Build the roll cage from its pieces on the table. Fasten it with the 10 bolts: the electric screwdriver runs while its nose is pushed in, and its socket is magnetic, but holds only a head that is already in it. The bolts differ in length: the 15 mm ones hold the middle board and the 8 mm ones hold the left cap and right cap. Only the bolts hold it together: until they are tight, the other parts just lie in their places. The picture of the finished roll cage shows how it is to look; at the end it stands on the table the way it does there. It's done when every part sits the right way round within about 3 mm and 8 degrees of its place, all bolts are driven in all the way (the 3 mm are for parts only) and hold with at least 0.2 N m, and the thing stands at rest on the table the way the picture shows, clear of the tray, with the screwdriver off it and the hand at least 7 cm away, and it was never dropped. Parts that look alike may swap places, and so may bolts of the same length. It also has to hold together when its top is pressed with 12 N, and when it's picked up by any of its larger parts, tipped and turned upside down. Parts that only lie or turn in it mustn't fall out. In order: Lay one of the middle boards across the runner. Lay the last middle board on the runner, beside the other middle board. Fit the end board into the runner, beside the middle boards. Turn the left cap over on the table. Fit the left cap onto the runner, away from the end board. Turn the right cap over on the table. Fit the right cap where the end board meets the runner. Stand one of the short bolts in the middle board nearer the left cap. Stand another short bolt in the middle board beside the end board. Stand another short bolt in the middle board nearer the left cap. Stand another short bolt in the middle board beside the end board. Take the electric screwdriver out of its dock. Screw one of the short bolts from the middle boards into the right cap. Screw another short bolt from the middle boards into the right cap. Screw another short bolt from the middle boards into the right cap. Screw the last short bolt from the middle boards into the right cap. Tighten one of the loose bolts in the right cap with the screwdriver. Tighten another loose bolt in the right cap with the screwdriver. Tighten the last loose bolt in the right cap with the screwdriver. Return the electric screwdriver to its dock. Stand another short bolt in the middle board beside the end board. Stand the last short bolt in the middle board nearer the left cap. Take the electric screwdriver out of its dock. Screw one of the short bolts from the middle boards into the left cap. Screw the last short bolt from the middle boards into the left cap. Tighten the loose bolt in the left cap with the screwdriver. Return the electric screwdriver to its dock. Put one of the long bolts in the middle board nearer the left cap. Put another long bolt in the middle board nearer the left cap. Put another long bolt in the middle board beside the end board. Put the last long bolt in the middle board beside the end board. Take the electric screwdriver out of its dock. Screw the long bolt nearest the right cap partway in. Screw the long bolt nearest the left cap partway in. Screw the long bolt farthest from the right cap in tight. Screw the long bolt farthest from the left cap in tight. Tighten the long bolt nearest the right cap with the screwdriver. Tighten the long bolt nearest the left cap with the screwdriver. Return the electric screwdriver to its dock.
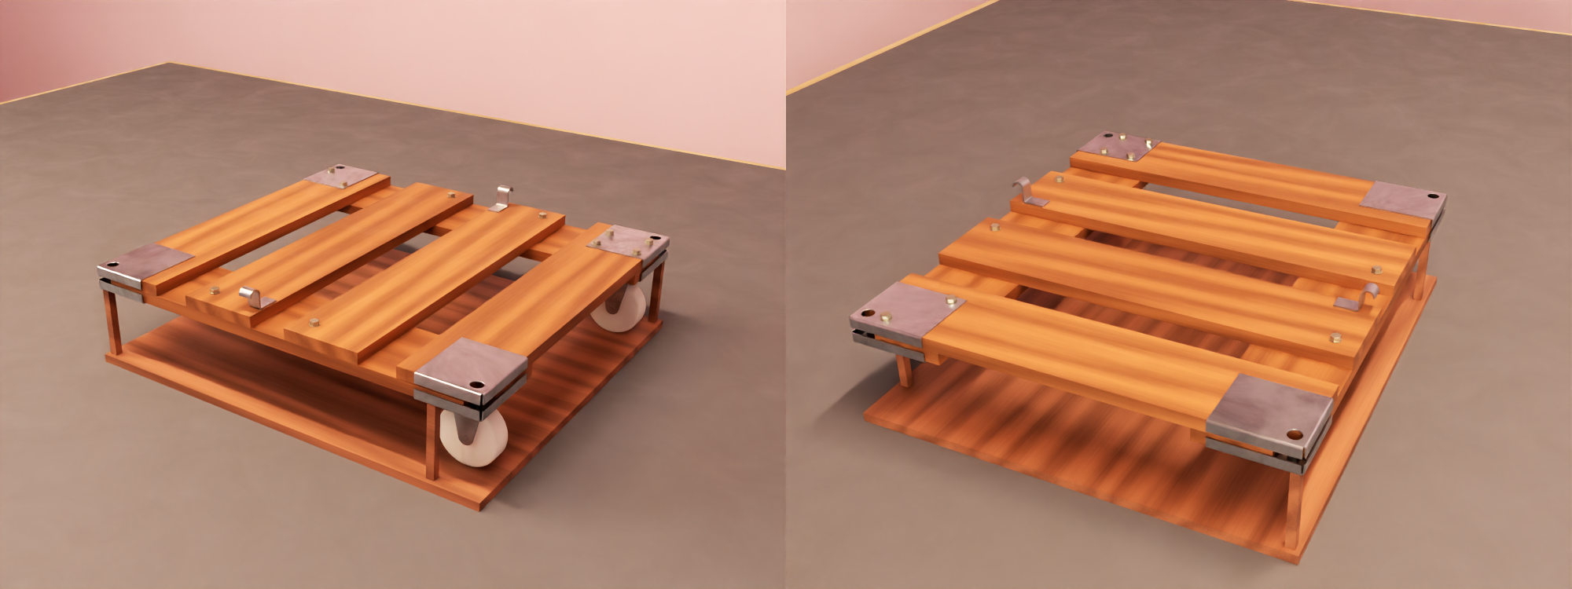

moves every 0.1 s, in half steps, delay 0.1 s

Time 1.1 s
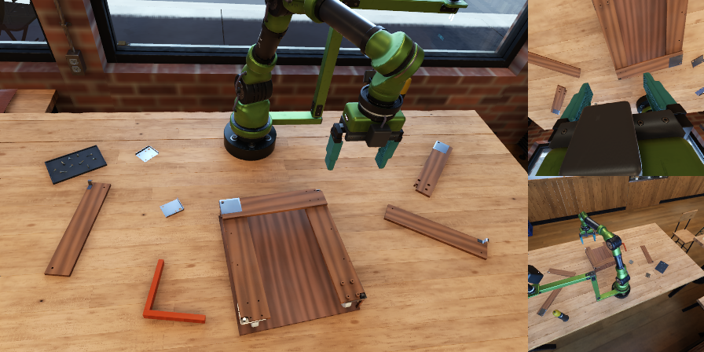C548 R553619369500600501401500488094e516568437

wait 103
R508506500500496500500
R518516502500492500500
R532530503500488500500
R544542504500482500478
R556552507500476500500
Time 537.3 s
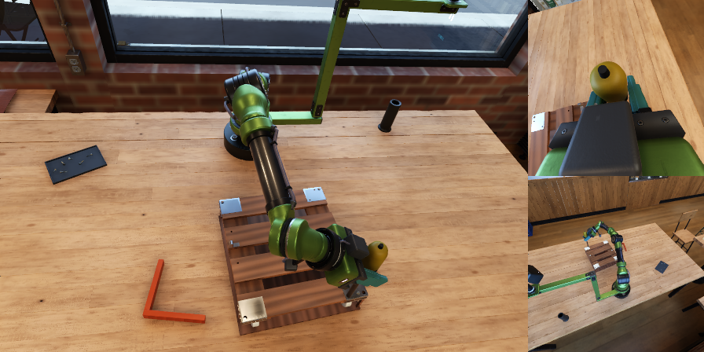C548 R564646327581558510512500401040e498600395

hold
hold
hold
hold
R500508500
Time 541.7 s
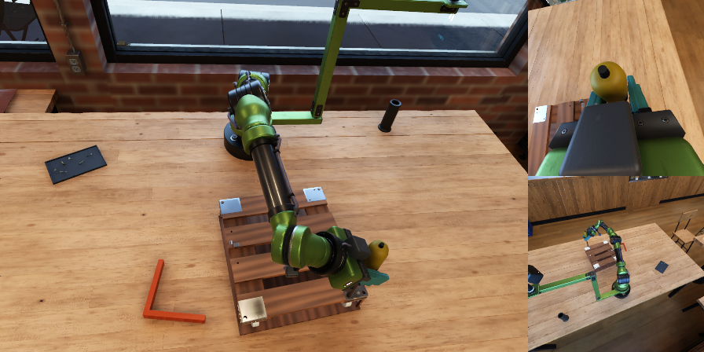C548 R564645327580558517521500402040e500604393

R500488500
hold
hold
hold
hold
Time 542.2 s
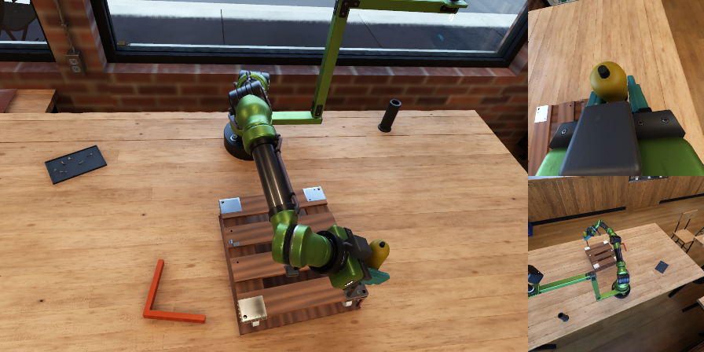C548 R564644327580558517521501402040e500604393

hold
hold
hold
hold
hold
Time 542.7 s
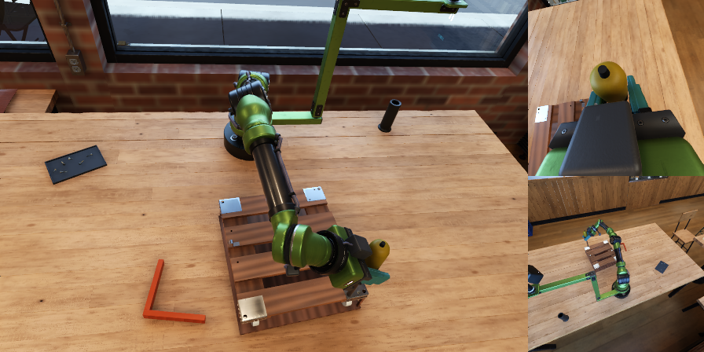C548 R564644327580558517521501402040e500604393

R500498498
R500500498
R500502500
R498508502
hold
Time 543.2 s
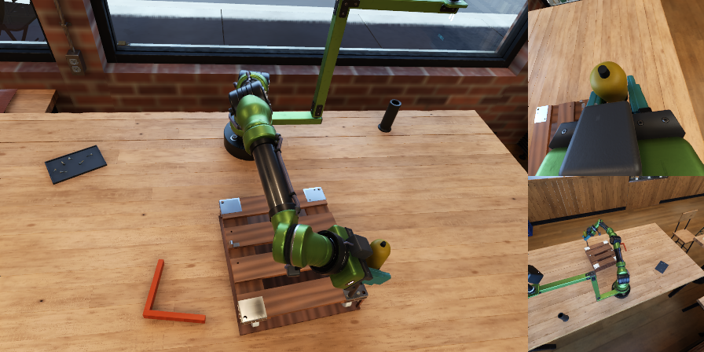C548 R564644327580558517521500402040e500604393

R498504500
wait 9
R500506500
R500506498500506502500
R502504498500512502500
R500502498500510500500
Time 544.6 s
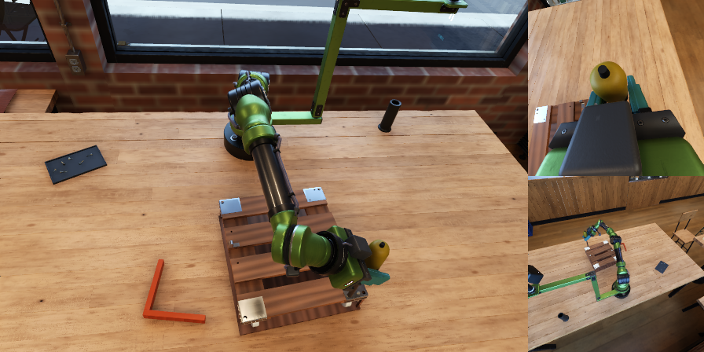C548 R564644327580557516520500402040e500604393

R500500498500506500500
R500496498
R500494500
hold
hold
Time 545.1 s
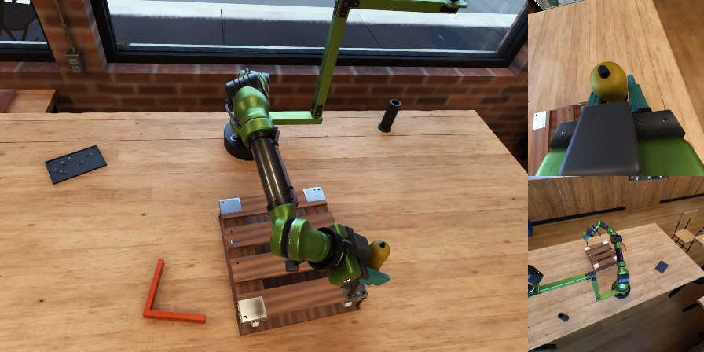C548 R564644326581558511514500401040e499601395

hold
hold
hold
hold
R500498500
hold
hold
R500498500
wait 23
R500496500
R504492501500496500500
R507486504500490500500
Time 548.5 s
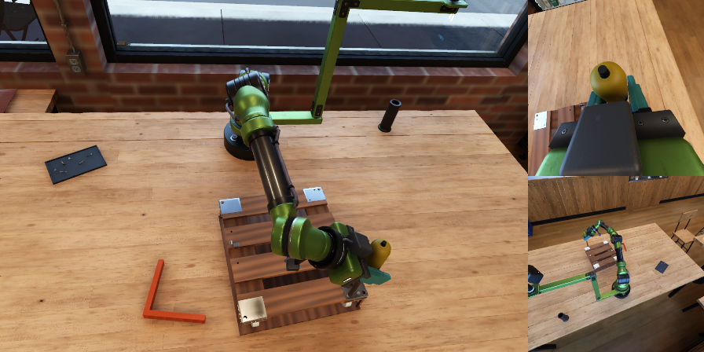C548 R565643327581558512514500401040e499600395

R515486507500480500500
R516486510500474500500
R518494510502474500500
R515500507500478500500
R509502506500488500500
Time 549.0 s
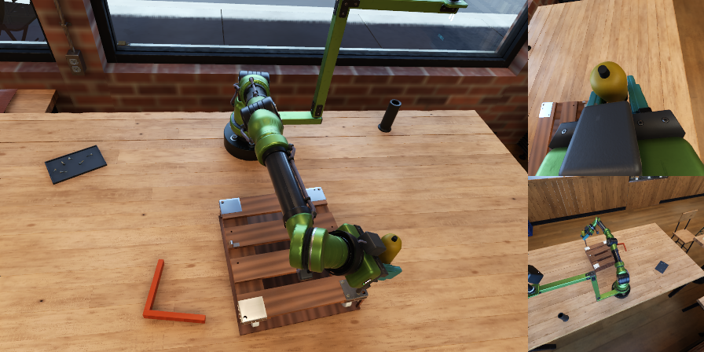C548 R568641329577558527534500406040e507611390

R503498503500496500500
hold
hold
hold
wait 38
R500502500
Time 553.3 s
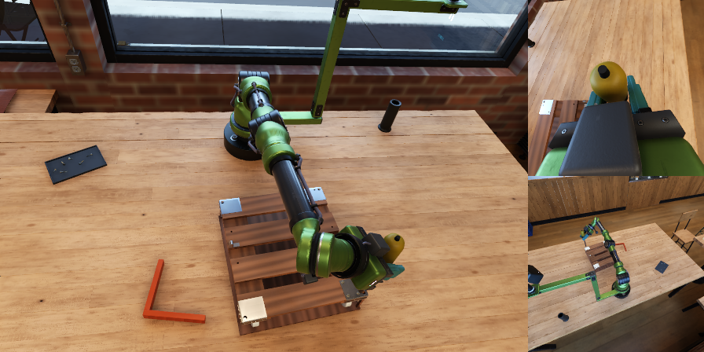C548 R569641329576558530537500407040e511618388

R500506500500500498500
R498510500
R498510500
R500506500
R502506500
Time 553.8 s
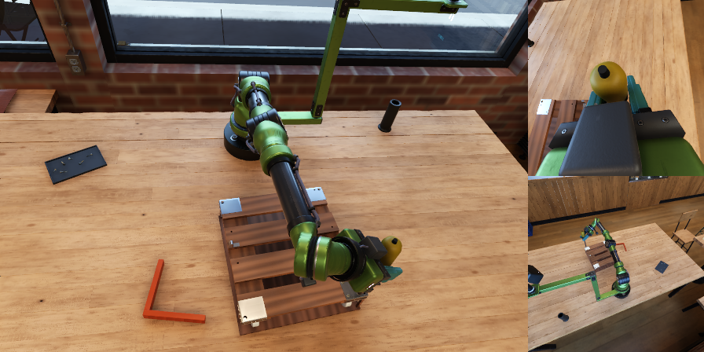C548 R569643329576557530537500407040e510617388

R502506502
R502506502
R500506500
R500508500
R500510500
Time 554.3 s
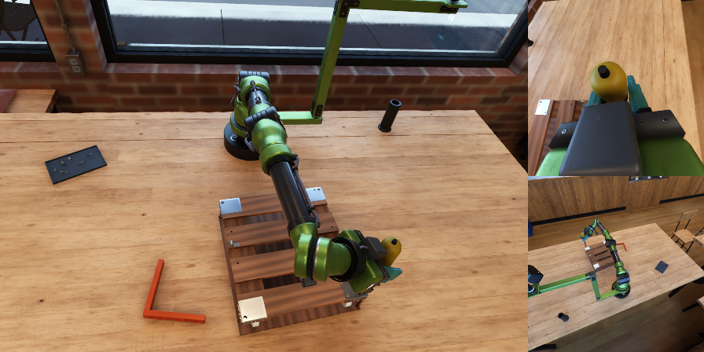C548 R569644329576557530537500407040e509616388

hold
hold
hold
hold
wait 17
R500506500
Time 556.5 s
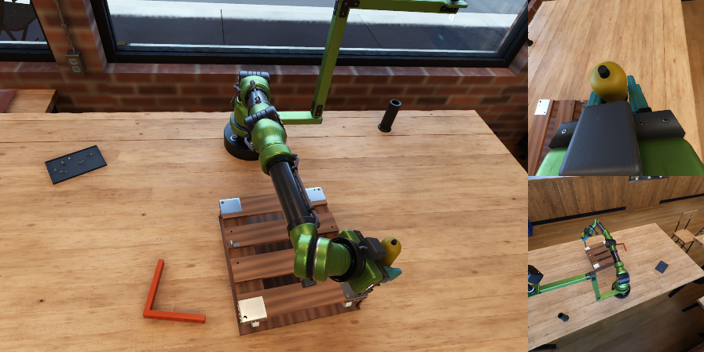C548 R569644329576557530537499407040e509616388

R500504500
hold
R500508498
R500510498
hold
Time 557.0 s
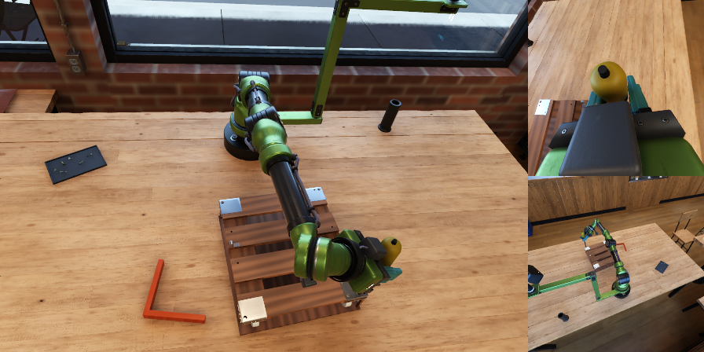C548 R569644329576557530537500407040e509616388

R500508500
hold
R498508500
R500508498
R500508500
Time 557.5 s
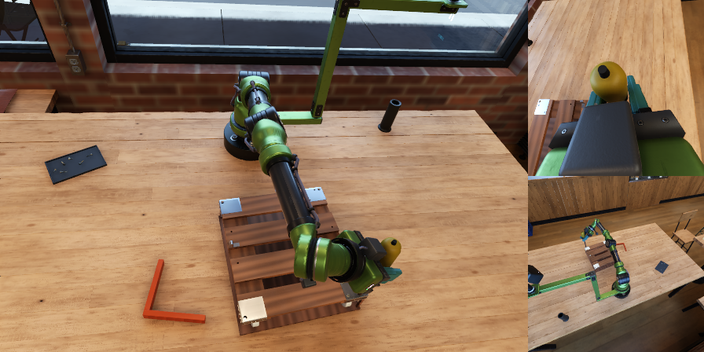C548 R569644329576557530537499407040e509616388

hold
hold
hold
hold
hold
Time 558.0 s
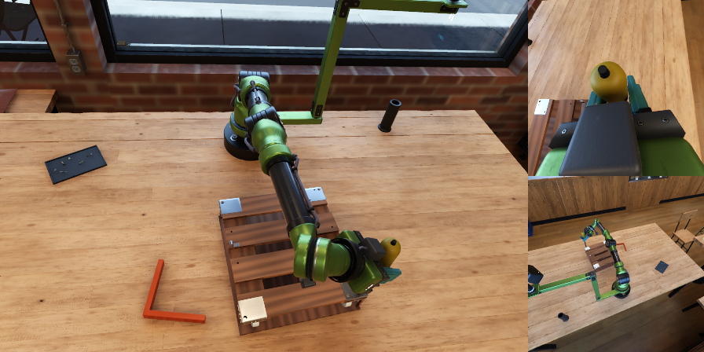C548 R569644329576558530537500407040e509616388

hold
hold
hold
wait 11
R500508500
R500510500
